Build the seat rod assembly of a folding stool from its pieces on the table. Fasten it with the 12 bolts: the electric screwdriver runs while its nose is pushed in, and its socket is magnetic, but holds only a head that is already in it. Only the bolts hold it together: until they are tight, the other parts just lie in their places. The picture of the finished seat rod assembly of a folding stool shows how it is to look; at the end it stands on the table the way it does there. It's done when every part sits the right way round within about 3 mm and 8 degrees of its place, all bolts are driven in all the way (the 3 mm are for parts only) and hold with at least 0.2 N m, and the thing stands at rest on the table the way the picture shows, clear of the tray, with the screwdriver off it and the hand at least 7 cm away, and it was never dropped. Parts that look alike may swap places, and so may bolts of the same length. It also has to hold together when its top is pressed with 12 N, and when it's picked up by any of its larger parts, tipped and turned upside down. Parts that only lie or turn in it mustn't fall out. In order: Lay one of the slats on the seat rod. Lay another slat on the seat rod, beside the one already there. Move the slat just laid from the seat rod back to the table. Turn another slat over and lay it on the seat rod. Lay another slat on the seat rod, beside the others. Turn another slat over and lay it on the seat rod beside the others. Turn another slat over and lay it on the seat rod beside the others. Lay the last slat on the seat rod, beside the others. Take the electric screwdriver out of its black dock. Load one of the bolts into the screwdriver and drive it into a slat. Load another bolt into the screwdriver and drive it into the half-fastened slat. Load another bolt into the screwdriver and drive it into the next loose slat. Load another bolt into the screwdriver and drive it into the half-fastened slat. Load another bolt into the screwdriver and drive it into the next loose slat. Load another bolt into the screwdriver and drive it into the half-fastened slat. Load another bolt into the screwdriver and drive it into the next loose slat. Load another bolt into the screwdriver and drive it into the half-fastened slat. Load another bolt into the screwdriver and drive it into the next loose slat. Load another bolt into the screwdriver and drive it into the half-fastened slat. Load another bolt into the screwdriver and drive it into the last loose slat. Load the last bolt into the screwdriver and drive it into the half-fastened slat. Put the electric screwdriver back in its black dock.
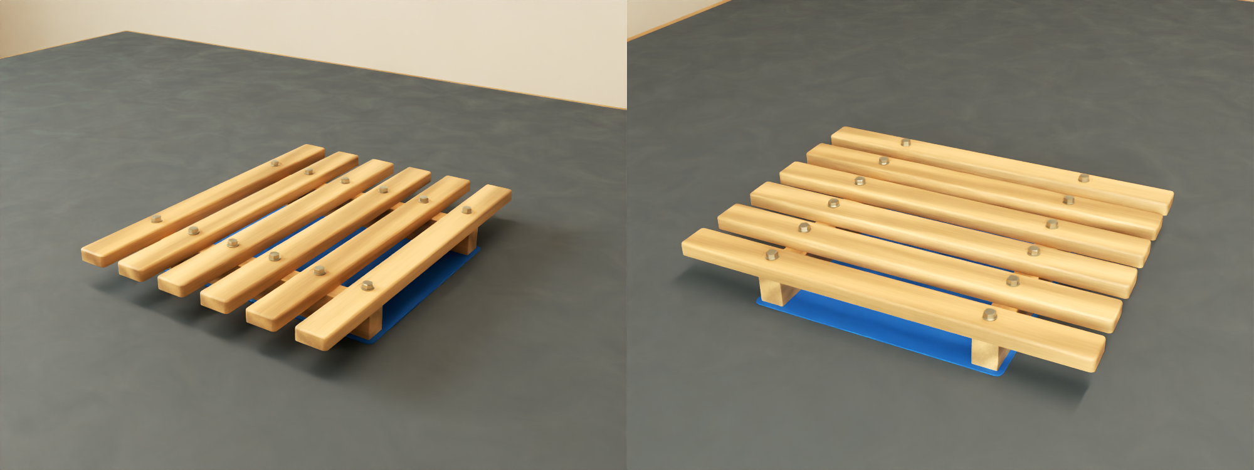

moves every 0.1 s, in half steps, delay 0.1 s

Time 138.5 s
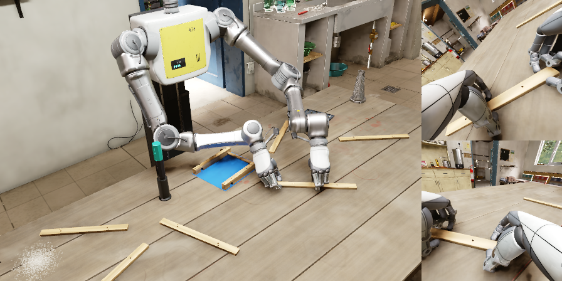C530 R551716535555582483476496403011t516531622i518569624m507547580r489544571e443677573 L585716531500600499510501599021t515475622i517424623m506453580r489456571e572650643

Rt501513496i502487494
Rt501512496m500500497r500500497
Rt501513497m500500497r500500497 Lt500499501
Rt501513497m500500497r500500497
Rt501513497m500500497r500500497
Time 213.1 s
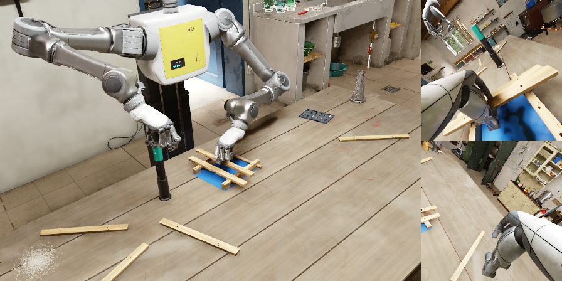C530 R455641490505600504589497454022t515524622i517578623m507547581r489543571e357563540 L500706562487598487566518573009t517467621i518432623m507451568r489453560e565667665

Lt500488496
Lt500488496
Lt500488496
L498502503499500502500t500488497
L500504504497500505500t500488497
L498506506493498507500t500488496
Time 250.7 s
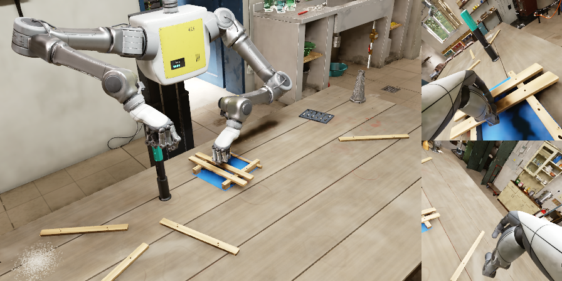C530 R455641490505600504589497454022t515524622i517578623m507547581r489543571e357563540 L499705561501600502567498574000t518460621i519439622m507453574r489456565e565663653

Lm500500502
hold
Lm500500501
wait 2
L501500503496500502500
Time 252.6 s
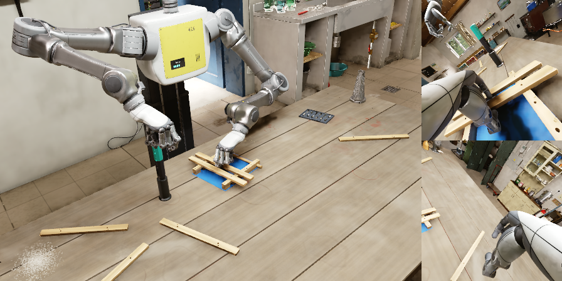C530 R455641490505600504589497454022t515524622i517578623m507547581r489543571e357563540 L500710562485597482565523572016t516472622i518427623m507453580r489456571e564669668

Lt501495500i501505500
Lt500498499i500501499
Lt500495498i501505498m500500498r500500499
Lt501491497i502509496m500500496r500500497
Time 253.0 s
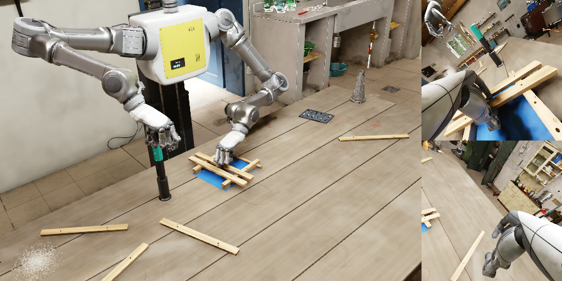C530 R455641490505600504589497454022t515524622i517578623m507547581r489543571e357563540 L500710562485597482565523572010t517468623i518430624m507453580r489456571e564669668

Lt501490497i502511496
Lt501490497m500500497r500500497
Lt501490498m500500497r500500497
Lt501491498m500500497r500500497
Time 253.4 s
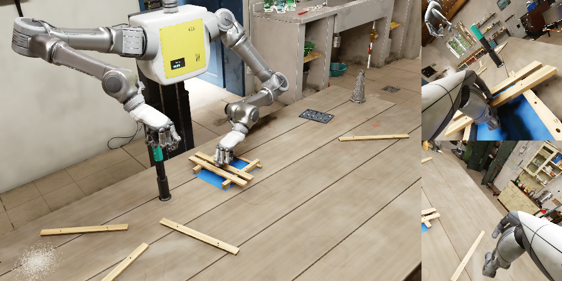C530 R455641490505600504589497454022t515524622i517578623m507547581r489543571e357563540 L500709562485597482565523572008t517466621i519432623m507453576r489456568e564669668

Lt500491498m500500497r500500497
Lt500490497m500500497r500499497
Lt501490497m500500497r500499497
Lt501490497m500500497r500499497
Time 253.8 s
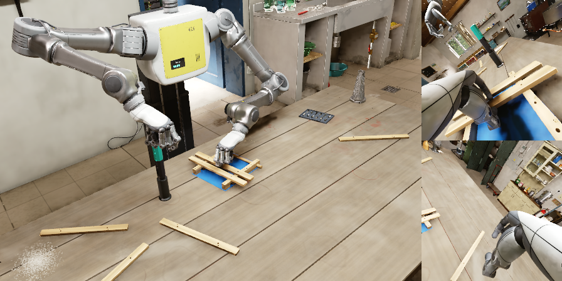C530 R455641490505600504589497454022t515524622i517578623m507547581r489543571e357563540 L500709562485597482565523572008t517466622i519432623m507453572r489456564e564669668

Lt501490497m500499497
Lt501491497r500499498
Lt501491497m500499498
Lt501491497r500499499
Lt501491498
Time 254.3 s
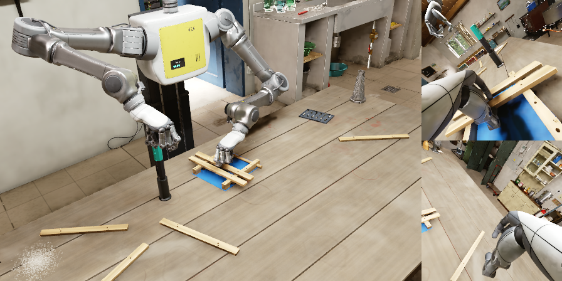C530 R455641490505600504589497454022t515524622i517578623m507547581r489543571e357563540 L500709562485597482565523572008t517466622i519432623m507452568r489454560e564669668

Lt501491498
Lt501491498
Lt501490497
Lt501490497
Lt501490497
Lt501491497
Lt501491497
Lt501491497
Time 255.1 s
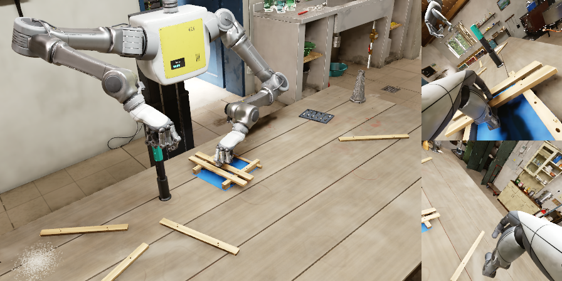C530 R455641490505600504589497454022t515524622i517578623m507547581r489543571e357563540 L500709562485597482565523572008t517466622i519432623m507452567r489454560e564669668

Lt501491498
Lt501491498
Lt501491498
Lt501490497
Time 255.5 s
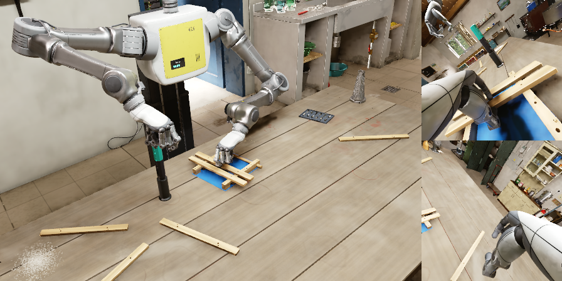C530 R455641490505600504589497454022t515524622i517578623m507547581r489543571e357563540 L500709562485597482565523572008t517466622i519432623m507452567r489454560e564669668

Lt501490497
Lt501490497
Lt501491497
Lt501491497
Lt501491497
hold
Lt501491498
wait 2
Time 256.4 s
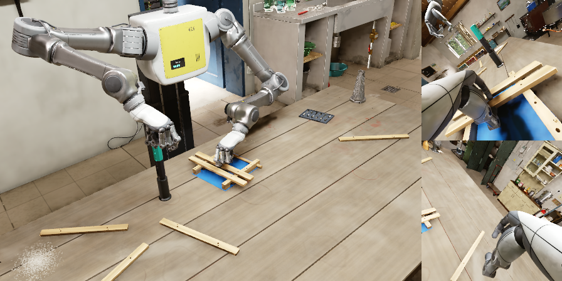C530 R455641490505600504589497454022t515524622i517578623m507547581r489543571e357563540 L500709562485597482565523572008t517466621i519432623m507452567r489454560e564669668

hold
hold
Lt501490497
Lt501490497
Lt501490497
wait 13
L499490502
L501478503
L502458504500502500500
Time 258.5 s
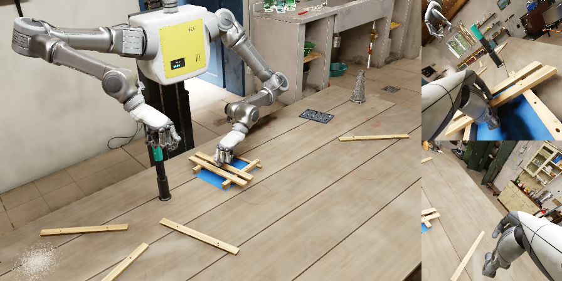C530 R455641490505600504589497454022t515524622i517578623m507547581r489543571e357563540 L500709562485597483565523572008t517466622i519432623m507452567r489454560e564669668

L505442508500504500500
L518446521499512497500t501492498
L531460534499522497500i501511495
L538480541500528496500
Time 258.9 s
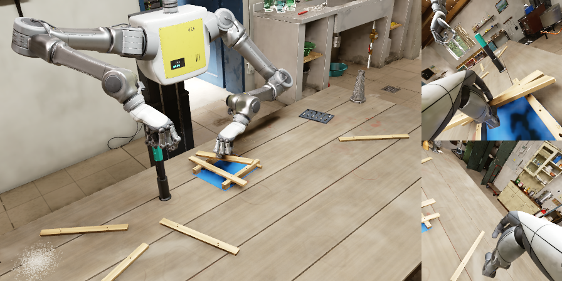C530 R455641490505600504589497454022t515524622i517578623m507547581r489543571e357563540 L501699564485597483569523569007t517464621i518431624m507452567r489454560e570664667

L540492542500530496500e562430504
L538498544502530497500
L538498544502530497500
L540498545502530497500
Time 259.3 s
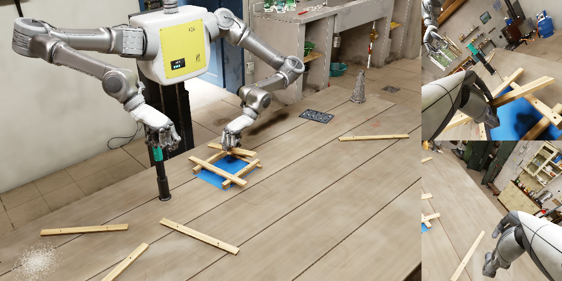C530 R455641490505600504589497454022t515524622i517578623m507547581r489543571e357563540 L508696571485598485581520555007t517464621i518431624m507452567r489454560e583649669

L540498545502530497500
L540500545502530494500t501493498
L540502545502530494500
L538500544502530497500
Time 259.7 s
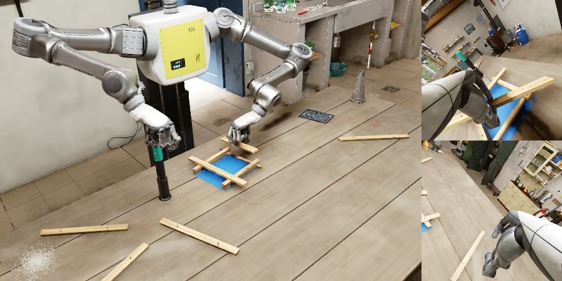C530 R455641490505600504589497454022t515524622i517578623m507547581r489543571e357563540 L517696581487598489593516534007t517464621i518431624m507452567r489454560e591636671

L537498543502530497500t501493498
L538498544503530495500t501493498
L541500543503530495500t501493498
L540500545500530496500t501493498
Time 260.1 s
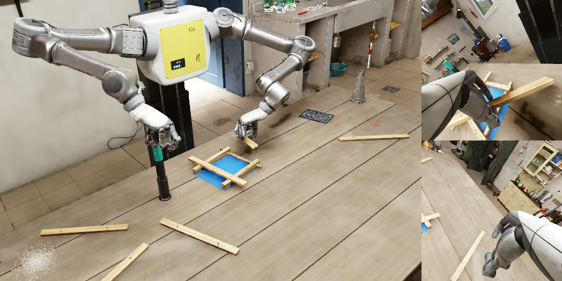C530 R455641490505600504589497454022t515524622i517578623m507547581r489543571e357563540 L523697589488599492598513515007t517464621i518431624m507452567r489454560e595629673

L537500545500530496500t501493498
L537500545503528495500t501493498
L537500545503528495500t501493498i502511495
L536500544502530494500t501493498
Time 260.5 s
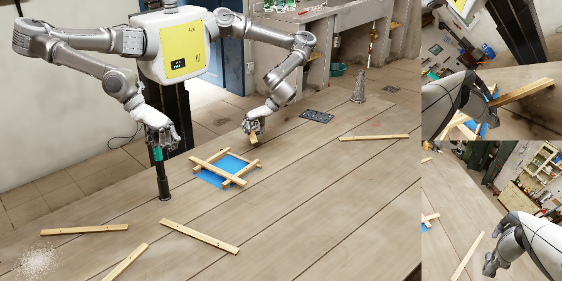C530 R455641490505600504589497454022t515524622i517578623m507547581r489543571e357563540 L532697600490599495599509491007t517464621i518431624m507452567r489454560e596625677

L536502544502530494500t501493498
L538504544502530494500t501493498e506480502
L540502545503530495500t500493498
L538500544502530497500t500493498
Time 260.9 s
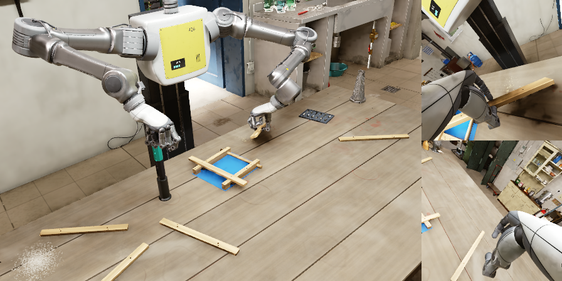C530 R455641490505600504589497454022t515524622i517578623m507547581r489543571e357563540 L538697608493600497596506472007t517464621i518431624m507452567r489454560e598621679

L538500544500530496500t500493498
L540502545502530494500t500493498
L540502542502530494500t500493498
L538510541502528494500t500493499
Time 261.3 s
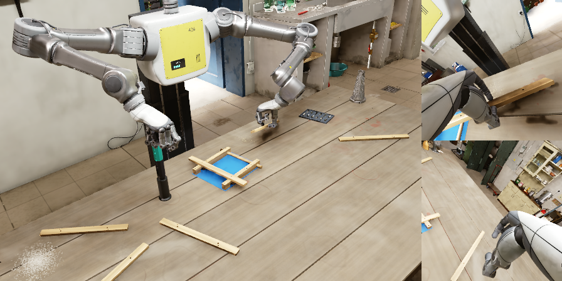C530 R455641490505600504589497454022t515524622i517578623m507547581r489543571e357563540 L546697618496600498588503452007t517464621i518431624m507452567r489454560e599617682

L534520539502526494500t500493499
L524532530502518497500t500493498
L514542516501510498500t500492498
L505544508t501492497
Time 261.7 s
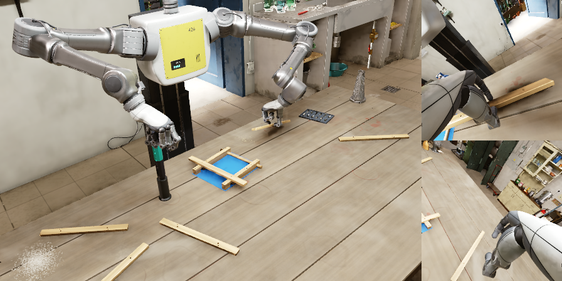C530 R455641490505600504589497454022t515524622i517578623m507547581r489543571e357563540 L554701626499600499576500436007t517465622i518432624m507452567r489454560e599617685

L501542506t500492498
L500536504t500492498e495516490
L499528502t500492498
L500520500t500492498
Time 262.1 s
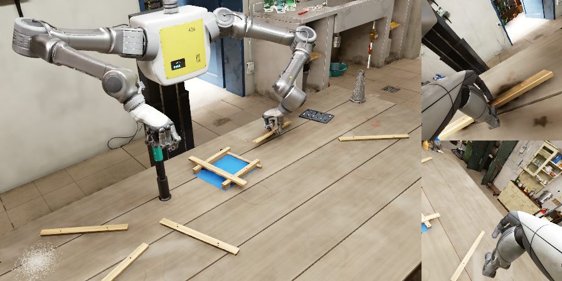C530 R455641490505600504589497454022t515524622i517578623m507547581r489543571e357563540 L555711628499600500575501433007t517465622i518432624m507452567r489454560e598622683

L499514502t500492498
L499512502t501492497i501506499
L498514503t501495498i500500502m500500501r500500501
L498512503t500495498m500501503r500501503
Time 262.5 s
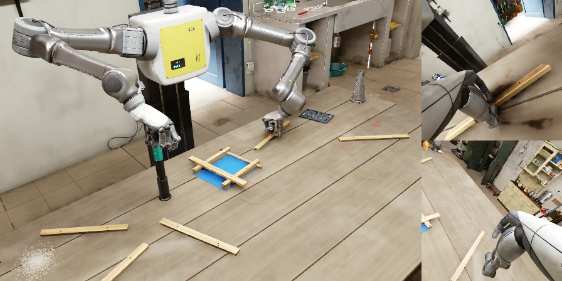C530 R455641490505600504589497454022t515524622i517578623m507547581r489543571e357563540 L555714627500600500575500433003t517464622i520438619m507452567r489454560e597624682

Lt500495498m500501504r500501504
Lm500501504
L500508504m500500503r500501502
Lt501493498i499498504
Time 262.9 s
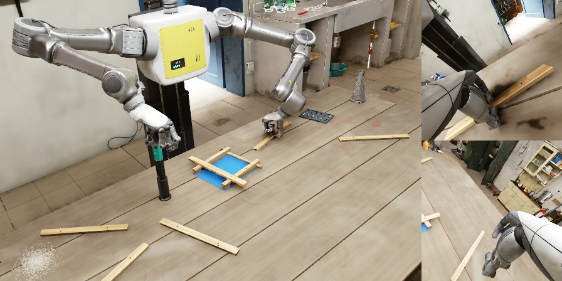C530 R455641490505600504589497454022t515524622i517578623m507547581r489543571e357563540 L555715627500600500575500434004t517466623i520440618m507453571r489455564e597624682

Lt501492498i499499504
Lt501491497i499499503m500500499r500499499
Lt501490496i499500503
Lt501489496m500500498r500499498
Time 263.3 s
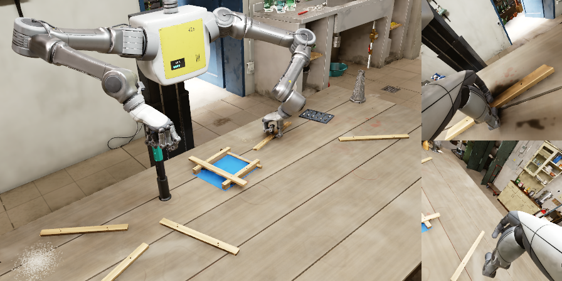C530 R455641490505600504589497454022t515524622i517578623m507547581r489543571e357563540 L555715627500600500575500433004t517466623i520441618m507453573r489455565e597624682

Lt501493497i499496504m500500501r500500501
Lt500502498i498489505m500499504r500502505
Lt499508499i497483506m500500505r500501506
Lt499509499i497482506r500501506
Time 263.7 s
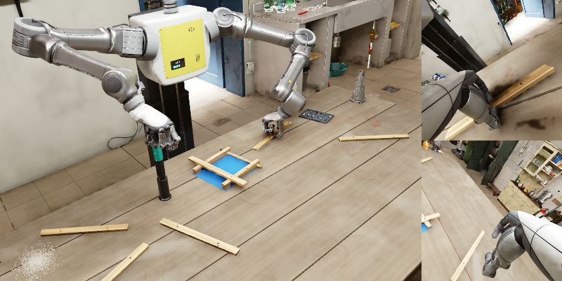C530 R455641490505600504589497454022t515524622i517578623m507547581r489543571e357563540 L555715627500600500575500433006t517467622i520438619m507452574r489456566e597624682

Lt499508500i497482505m500500502
Lt500503500i497482506m500500502
Lm500500504
Li500501500
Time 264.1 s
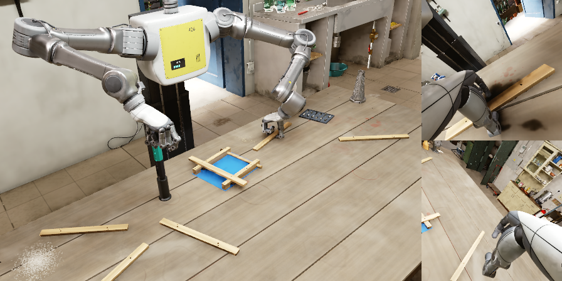C530 R455641490505600504589497454022t515524622i517578623m507547581r489543571e357563540 L555716628500600500575500433024t515476622i517419624m507453577r489456571e597625682

Li500504499
Li501505499
hold
Li500501500
hold
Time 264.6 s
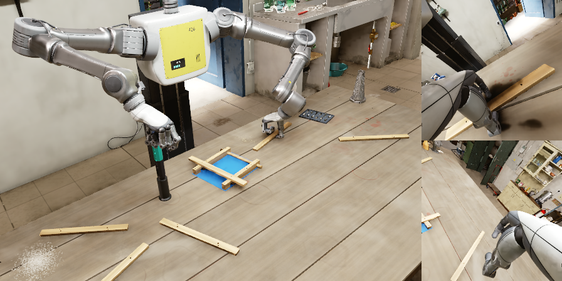C530 R455641490505600504589497454022t515524622i517578623m507547581r489543571e357563540 L555716628500600500575500433021t515475622i517423624m507453580r489456571e597625682

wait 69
R501500503500502500500t500501500i500499500 L499492502
R501504503500506500500 L499476502
R502508501500510500500 L502458501500496500500t500501500i500499500
R503514499500514500500 L506442502500488500500
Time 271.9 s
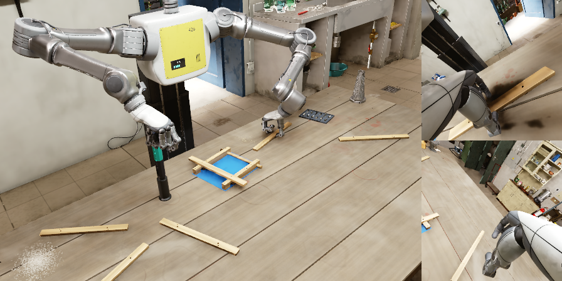C530 R456642490505600504587497451021t515524622i517577623m507547581r489543571e357564540 L555713627500600500575500434021t515475622i517423624m507453580r489456571e597624683

R505520496498518499500 L514438500500478500500
R506524494497522501500 L521450497500470500500
R508526495497526501500 L525466497500464500500
R508528495498528499500 L528476497500464500500
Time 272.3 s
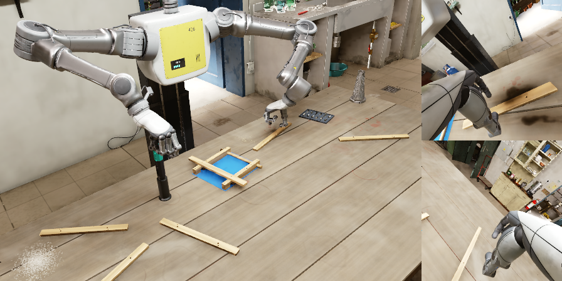C530 R457647488505600502579497439021t515525622i517577623m507547581r489543571e358566538 L559701626501600499586499448023t515476622i517422624m507453580r489456571e599616688

R507528497498528499500e521512482 L528478497500464500500
R507528497498526499500 L527478498500462500500
R507526497498526499500 L524480499500462500500
R505528496498526499500 L524480499499464502500e501476524
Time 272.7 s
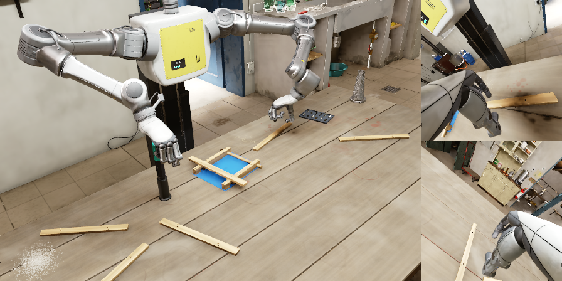C530 R458653487506600500565496424021t515525622i517577623m507547581r489543571e362568535 L566696625501600500597499475023t515476622i517422624m507453580r489456571e600611696

R506528494497526501500 L525480497499464502500
R508528495497528501500 L527478496500464500500
R508528495498528499500 L525480497500464500500
R506528494498526499500 L525480497500464500500
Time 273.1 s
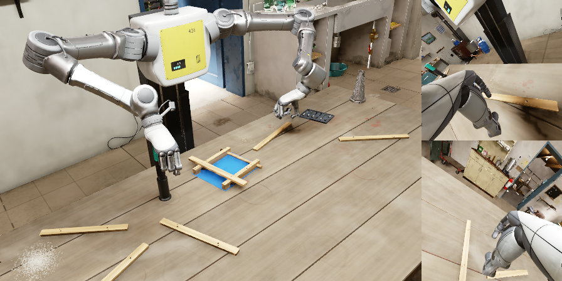C530 R460660485506600498547495412021t515525622i517577623m507547581r489543571e367573531 L572692624501600500600499502023t515476622i517422624m507453580r489456571e599606702

R506528494497526501500e537514476 L525480497498464499500
R507528497499526502500 L524480499498464499500
R507528497498526499500 L524482499500464500500
R505528496498528499500 L524482499500464500500
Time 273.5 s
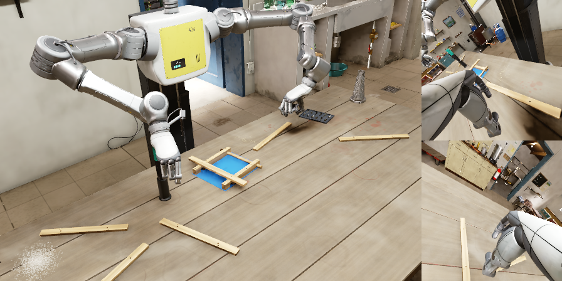C530 R461665484506600496531495405021t515525622i517577623m507547581r489543571e373576526 L578689623501600501597499526023t515476622i517422624m507453580r489456571e598600708

R505526496499528502500 L524480496498464499500
R506526494499526502500 L525480497498462499500
R506528494498526499500 L525480497500464500500
R508528495498526499500 L525478497500464500500
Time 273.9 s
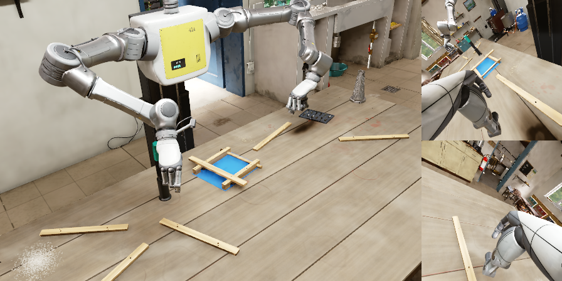C530 R462671483505600494511494401021t515525622i517577623m507547581r489543571e380581523 L584685623501600501586499552023t515476622i517422624m507453580r489456571e597596714

R508528495497526501500 L525478497498464499500
R508528495497526501500 L523480498498464499500
R508526495497528501500e546520487 L523480498500464500500
R508526495500528500500 L523480498500464500500e494476513
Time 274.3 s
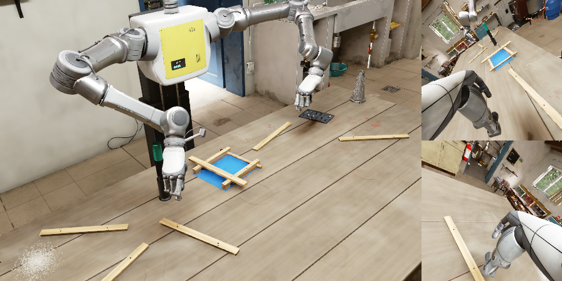C530 R464679481504600492488493401021t515525622i517577623m507547581r489543571e388587520 L591680622500600501566499575023t515476622i517422624m507453580r489456571e595591719

R506524494500526500500e543522489 L523478498498462499500
R506526494497526501500 L524478496499462497500
R503532495497526501500 L523484498501464498500
R507528493497526501500 L524482496498464499500
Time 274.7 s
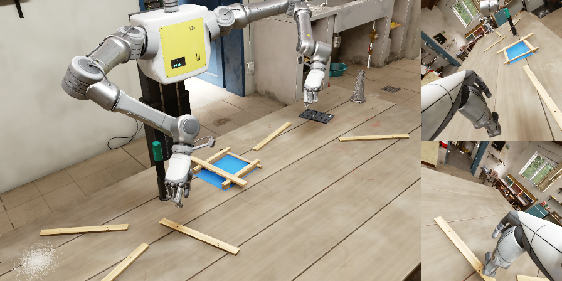C530 R465684480502600491471492405021t515525622i517577623m507547581r489543571e397591517 L597676622500600502545498589023t515476622i517422624m507453580r489456571e594586722

R507530493500528500500 L525478497498464499500
R506532494500526500500 L524478499501464498500
R506534494497524501500e544530498 L523480498501464498500
R504538493497522501500 L522480495498464499500
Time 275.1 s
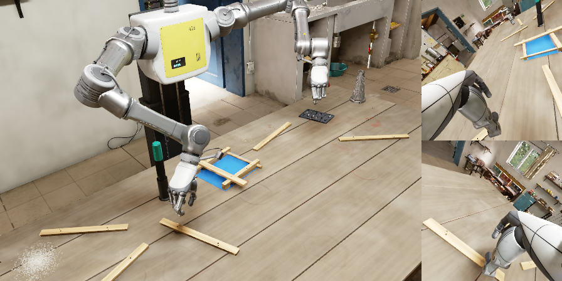C530 R467691478501600491452492413021t515525622i517577623m507547581r489543571e405598516 L603672622500600502520498598023t515476622i517422624m507453580r489456571e592583725

R503540495498518499500 L522480495498464499500
R501540498498510499500 L521480497498466499500
R499538502 L518484497498470499500
R499528502500500500500 L513488499500478500500
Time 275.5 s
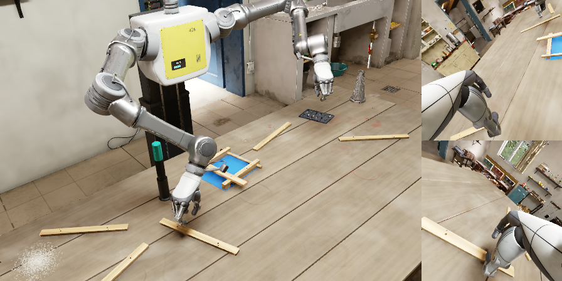C530 R468700477499599489441491420021t515525622i517577623m507547581r489543571e411604517 L608668621500600502493498600023t515476622i517422624m507453580r489456571e591583727

R499520502 L506492499500486500500
hold
hold
hold
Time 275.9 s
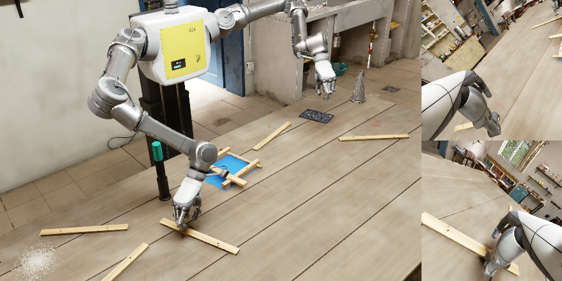C530 R468705477499599490441491420021t515525622i517577623m507547581r489543571e412608517 L610667621499600502481498598023t515476622i517422624m507453580r489456571e591584728

hold
L499498502
hold
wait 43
R499508502e512504500
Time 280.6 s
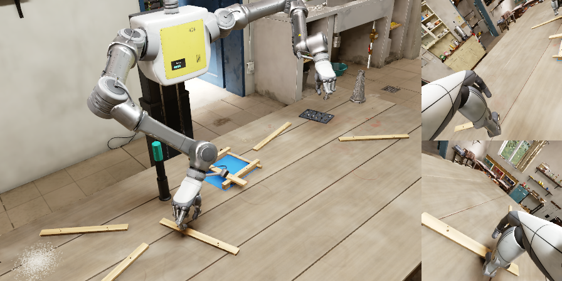C530 R468705477499599490441491420021t515525622i517577623m507547581r489543571e412608517 L611667621499600502482498598023t515476622i517422624m507453580r489456571e591584728

R499524502
R498536503500502500500
R498542503
R496536502
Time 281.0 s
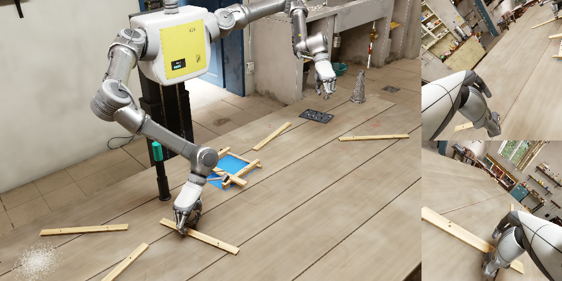C530 R468710477499599490441491420021t515525622i517577623m507547581r489543571e414611517 L611667621499600502482498598023t515476622i517422624m507453580r489456571e591584728

R497524501
R497516501
R499510502
R499508502
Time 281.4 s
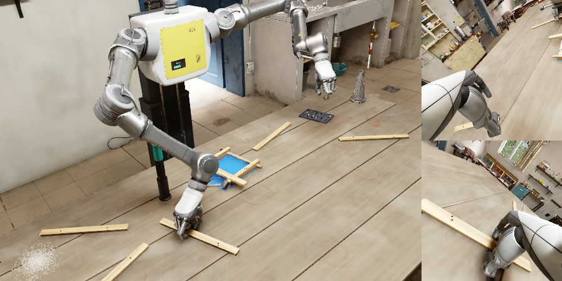C530 R468716477499599490440491420021t515525622i517577623m507547581r489543571e415615518 L610667621499600502482498598023t515476622i517422624m507453580r489456571e591584728

hold
hold
Rt500503501i500496500
Rt500504501i500495500
hold
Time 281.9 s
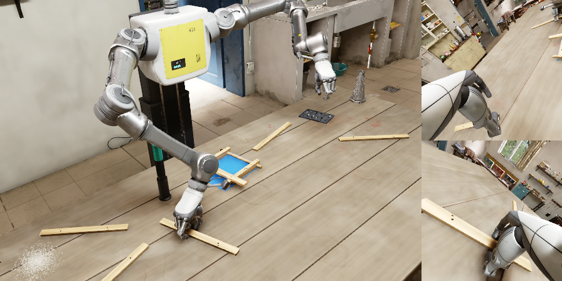C530 R468716478499599490440491420020t516525621i517576623m507547581r489543571e415615518 L611667621499600502482498598023t515476622i517422624m507453580r489456571e591584728

Ri501495500
Rt501503501i501495500
hold
Rt500503501i500495500
